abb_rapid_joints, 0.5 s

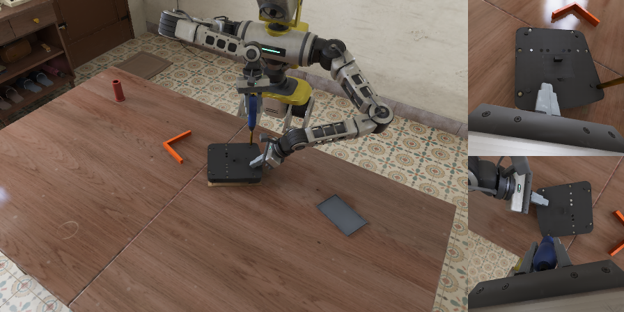R joints 116 18 -97 122 -84 73 -107, 325 19 971, 23 14 -96, 52 -85 -1, 30. L joints 61 50 -79 107 -89 47 -34, 432 74 814, 12 -66 -74, -99 -17 0, 0. Torso joints 348. Base. Camera 1299 362 1748, -66 -28 -70, -40 92 1
T_ROB_R: MoveAbsJ [115.6,17.6,-97.3,122.1,-83.6,72.8,-107.0], vmax, fine, tool0;
T_ROB_R: g_MoveTo 29.8;
T_ROB_L: MoveAbsJ [60.8,49.9,-78.8,106.6,-88.9,46.7,-34.1], vmax, fine, tool0;
T_ROB_L: g_MoveTo 0.0;
Set_torso [347.9];
Set_base [0.0,0.0,0.0];

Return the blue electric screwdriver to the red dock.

T_ROB_R: MoveAbsJ [119.1,19.6,-94.2,120.3,-77.4,75.9,-109.5], vmax, fine, tool0;
T_ROB_R: g_MoveTo 0.1;
T_ROB_L: MoveAbsJ [61.4,50.0,-78.7,107.2,-89.2,47.4,-33.0], vmax, fine, tool0;
Set_base [-0.2,0.0,0.0];
